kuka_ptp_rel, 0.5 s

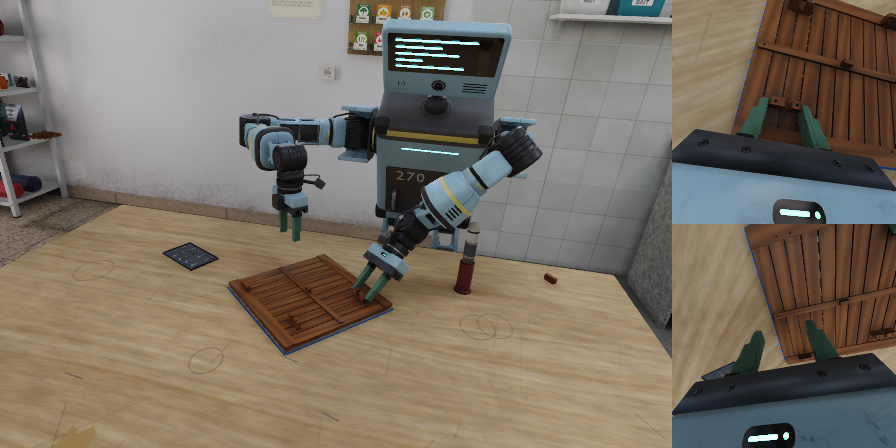R joints 126 64 -95 109 -88 89 -94, 483 -339 137, 0 0 -100, 65 76 0, 58. L joints 135 -5 -135 93 34 -30 -74, 557 -114 36, 53 -46 -71, -66 -75 0, 43. Torso joints 362. Base. Camera 1493 15 646, -89 -20 -41, -24 97 4

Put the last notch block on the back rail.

R: PTP_REL {A1 1.70, A2 -0.04, A3 -1.89, A4 0.05, A5 0.60, A6 -0.49, A7 -0.01}
L: PTP_REL {A1 1.46, A2 -0.77, A3 -1.15, A4 0.30, A5 -0.62, A6 0.77, A7 2.25}
L: GRIP(33.8)
SET_torso({t1 -3.6})
